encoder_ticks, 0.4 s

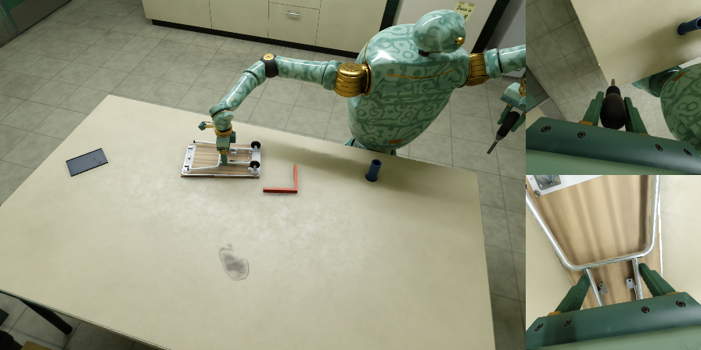R joints 109 127 -106 85 -119 93 31, 139 -714 802, 1 1 -100, -99 17 -1, 88. L joints 158 45 -114 116 165 -109 38, 406 193 1092, 1 -1 -100, -87 -50 -1, 34. Torso joints 216. Base. Camera 1160 -710 1854, -64 9 -76, 14 99 1
3286,3492,845,3019,692,3105,2400,88,3847,2560,755,3373,3920,811,2484,34,216,0,0,2048

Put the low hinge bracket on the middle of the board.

3296,3490,825,3016,694,3089,2408,78,3848,2560,755,3373,3922,810,2484,24,216,0,0,2048
